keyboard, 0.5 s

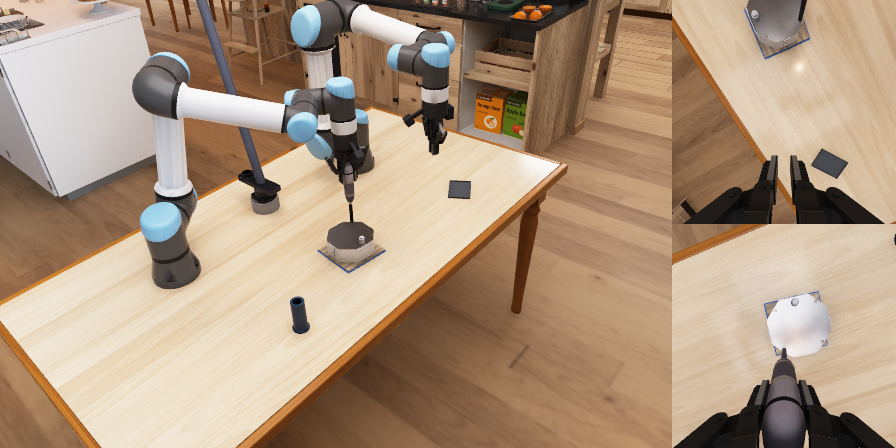R -29 854 1462, 1 100 -1, -89 1 -45, 31. L 234 792 1497, 0 100 -1, -28 1 96, 13. Camera 1093, -4 58 82, 100 8 0

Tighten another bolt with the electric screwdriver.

R> f2 x10
